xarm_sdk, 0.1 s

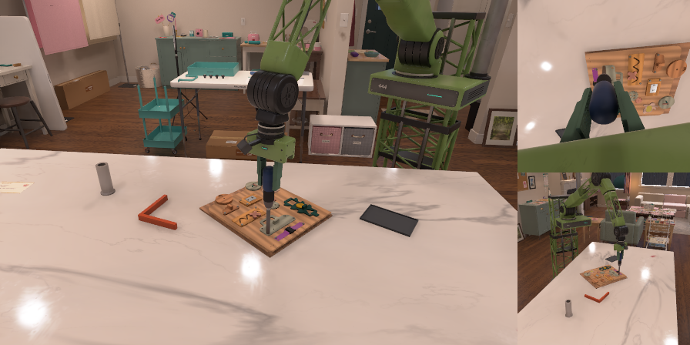R 943 49 171, 3 0 -100, 17 -99 0, 34. Base. Camera 1478 572 593, -62 -64 -45, -72 69 0
arm.set_servo_cartesian([942.5, 49.1, 170.6, 179.9, -1.8, 9.9])
arm.set_gripper_position(277)
base.move(0.0, 0.0, 0.0)

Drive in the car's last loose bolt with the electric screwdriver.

arm.set_servo_cartesian([942.9, 48.7, 166.7, 179.9, -2.4, 9.9])
arm.set_gripper_position(194)
